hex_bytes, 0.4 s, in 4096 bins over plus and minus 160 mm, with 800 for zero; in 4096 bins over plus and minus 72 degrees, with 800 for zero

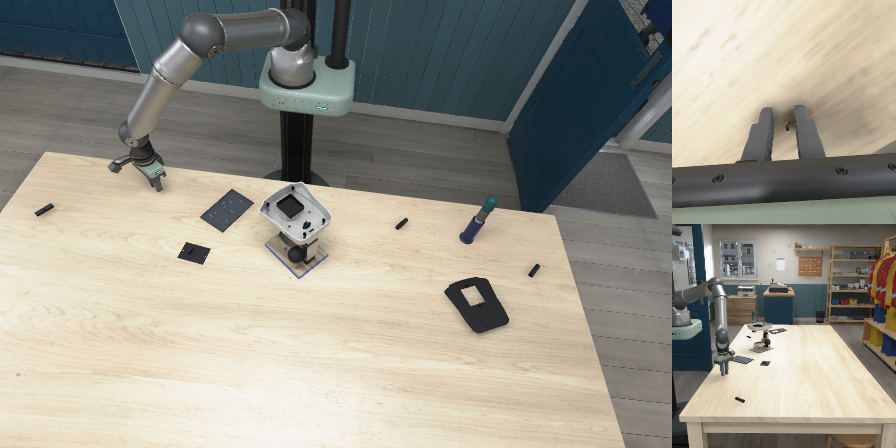R -500 1015 821, -1 100 -1, -76 0 65, 19. Base. Camera 1788, 8 82 57, 100 -9 0

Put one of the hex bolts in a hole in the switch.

800800800800800800E0E800800800
